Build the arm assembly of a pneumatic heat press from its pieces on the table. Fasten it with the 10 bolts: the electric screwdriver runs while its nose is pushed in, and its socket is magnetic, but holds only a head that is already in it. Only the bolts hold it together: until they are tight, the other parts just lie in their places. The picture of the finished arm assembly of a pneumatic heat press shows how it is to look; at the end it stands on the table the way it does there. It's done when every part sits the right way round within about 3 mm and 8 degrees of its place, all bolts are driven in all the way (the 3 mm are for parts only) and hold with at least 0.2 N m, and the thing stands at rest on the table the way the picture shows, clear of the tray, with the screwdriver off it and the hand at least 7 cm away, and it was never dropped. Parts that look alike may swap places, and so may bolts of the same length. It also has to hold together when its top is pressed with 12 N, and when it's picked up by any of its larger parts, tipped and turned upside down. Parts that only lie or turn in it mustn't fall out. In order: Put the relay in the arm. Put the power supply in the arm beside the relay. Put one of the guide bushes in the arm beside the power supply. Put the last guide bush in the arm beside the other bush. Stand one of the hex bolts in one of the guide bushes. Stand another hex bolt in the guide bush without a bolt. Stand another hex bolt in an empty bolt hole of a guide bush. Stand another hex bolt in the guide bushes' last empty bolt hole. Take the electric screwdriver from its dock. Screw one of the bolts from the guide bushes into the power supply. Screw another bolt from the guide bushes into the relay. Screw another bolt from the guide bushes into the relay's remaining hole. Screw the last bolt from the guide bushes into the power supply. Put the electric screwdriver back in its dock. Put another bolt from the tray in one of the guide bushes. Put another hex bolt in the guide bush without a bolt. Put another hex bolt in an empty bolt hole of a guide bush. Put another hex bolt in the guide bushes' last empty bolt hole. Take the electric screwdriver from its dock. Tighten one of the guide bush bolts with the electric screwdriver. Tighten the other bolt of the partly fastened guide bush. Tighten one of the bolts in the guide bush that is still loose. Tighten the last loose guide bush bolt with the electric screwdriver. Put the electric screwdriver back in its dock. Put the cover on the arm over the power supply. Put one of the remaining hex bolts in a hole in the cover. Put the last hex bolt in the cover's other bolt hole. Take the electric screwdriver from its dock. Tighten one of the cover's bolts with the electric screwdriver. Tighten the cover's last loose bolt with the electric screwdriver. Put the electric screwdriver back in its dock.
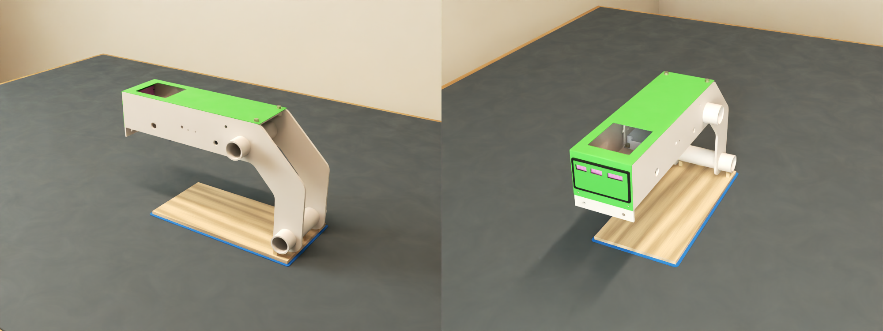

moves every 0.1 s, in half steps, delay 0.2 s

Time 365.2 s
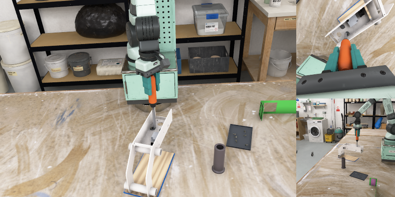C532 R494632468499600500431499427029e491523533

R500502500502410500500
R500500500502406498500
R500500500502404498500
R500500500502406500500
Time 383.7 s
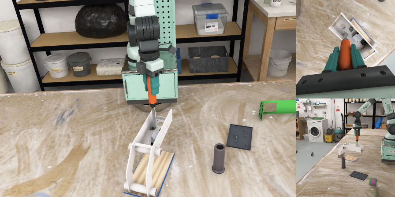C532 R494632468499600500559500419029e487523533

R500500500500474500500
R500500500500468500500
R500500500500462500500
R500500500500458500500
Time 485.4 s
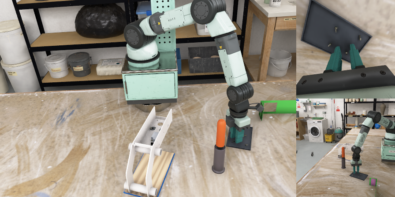C532 R577700476506600503541501409024e548572508

R505496506513442483500
R505494506515442485500
R503494506515442489500
R501494506517442488500
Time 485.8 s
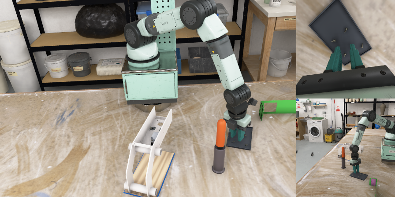C532 R578699478513598516575501434024e537574497

R501494506519442490500
R499492506519442492500
R499490506520442494500
R497492506520442498500
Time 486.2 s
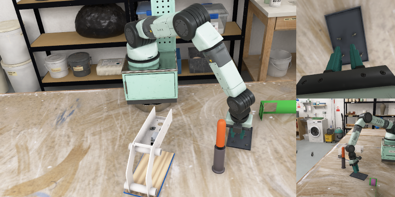C532 R578698479509594534596501473024e531580490

R495492506520442500500
R495492506520442502500
R494492505520442504500
R494494503519442506500
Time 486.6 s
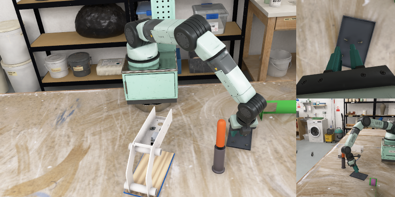C532 R577696480492587548599501516024e534590488

R492494501519442508500
R492494503519442510500
R490494501517442511500
R492494499515442513500
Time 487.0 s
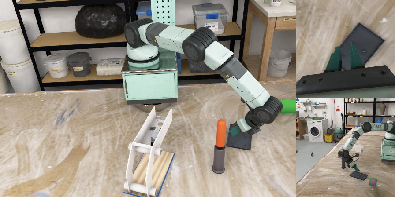C532 R576694480465579551583500556024e542603492

R492494495511442515500
R492496495510442517500
R494498495510442519500
R493502493508442519500
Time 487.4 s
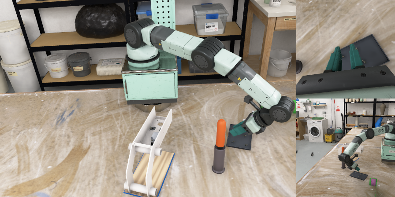C532 R574693479438570537551500586024e551615500

R495502490506440520500
R495504488504442520500
R497510488502442520500
R499514488500448518500
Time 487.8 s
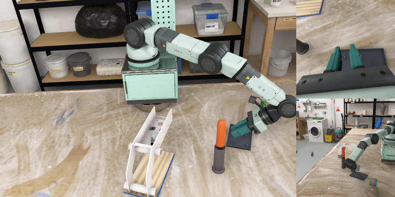C532 R573693477419558509511500599024e558622510

R501514490497456514500
R501512492499468510500
R502506496499480506500
R500504498498488504500
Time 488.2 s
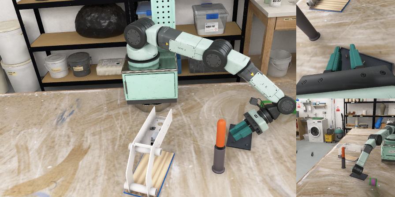C532 R573696475415549481478500598024e562622516

R500504498
R500502500500498500500
hold
R500500500
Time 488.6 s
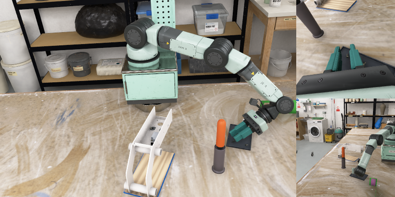C532 R573697475415547476473500596024e563621518

hold
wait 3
R500500500500500500486
R500502500
R498506500
